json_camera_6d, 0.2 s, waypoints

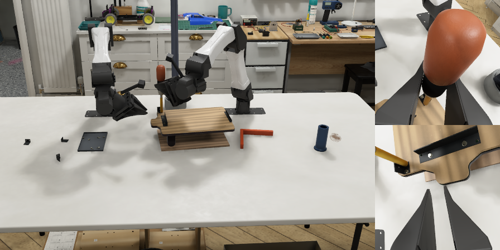R -164 -55 1701, 61 51 61, 15 68 -72, 17. L -109 -159 1739, -75 15 65, 56 -39 73, 29. Camera 835, 0 -90 -44
{"right": {"position": [-0.164, -0.055, 1.701], "rotation": [0.781, -0.525, -0.339, 0.148, 0.682, -0.717], "gripper": 0.017}, "left": {"position": [-0.109, -0.159, 1.739], "rotation": [-0.367, -0.907, -0.205, 0.557, -0.391, 0.733], "gripper": 0.029}}

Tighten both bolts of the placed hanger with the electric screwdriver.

{"right": {"position": [-0.164, -0.055, 1.701], "rotation": [0.780, -0.525, -0.340, 0.147, 0.682, -0.717], "gripper": 0.017}, "left": {"position": [-0.110, -0.158, 1.739], "rotation": [-0.368, -0.907, -0.206, 0.557, -0.392, 0.732], "gripper": 0.019}}
